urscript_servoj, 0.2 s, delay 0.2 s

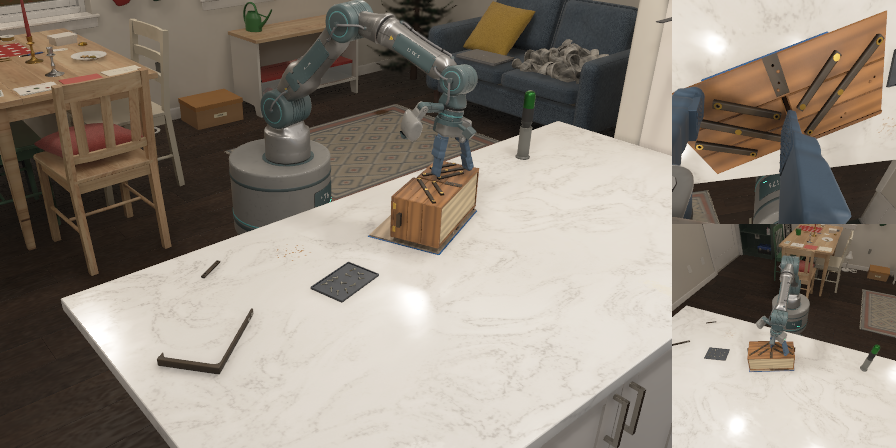R joints 20 36 75 -10 73 -152, 599 -251 921, -13 -12 -98, -69 -70 18, 85. Torso joints 34. Base. Camera 975 -1948 1674, -33 82 -47, 93 36 -1
servoj([0.3530, 0.6295, 1.3079, -0.1660, 1.2773, -2.6616])
rq_move(14)
set_torso([0.034])
set_base([0.000, 0.000, 0.0000])

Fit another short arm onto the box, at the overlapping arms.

servoj([0.3537, 0.6364, 1.3186, -0.1674, 1.2591, -2.6588])
